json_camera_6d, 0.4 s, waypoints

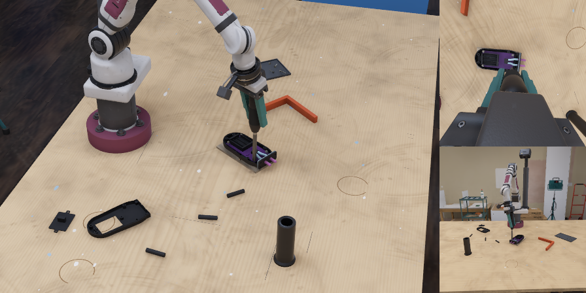R 89 -68 1763, 19 67 72, 69 43 -58, 32. Camera 1160, -1 -80 -60
{"arm": {"position": [0.089, -0.068, 1.763], "rotation": [0.702, -0.604, 0.376, 0.686, 0.435, -0.583], "gripper": 0.032}}

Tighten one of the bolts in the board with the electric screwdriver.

{"arm": {"position": [0.090, -0.061, 1.769], "rotation": [0.705, -0.611, 0.361, 0.681, 0.440, -0.586], "gripper": 0.000}}
